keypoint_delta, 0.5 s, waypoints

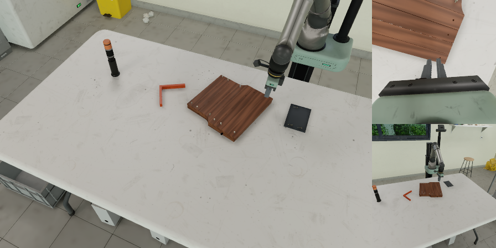R 344 1000 994, -8 100 3, 34 0 94, 12. Base. Camera 1849, -2 77 63, 100 3 0

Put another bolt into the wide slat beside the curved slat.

R656549384383452539381451539
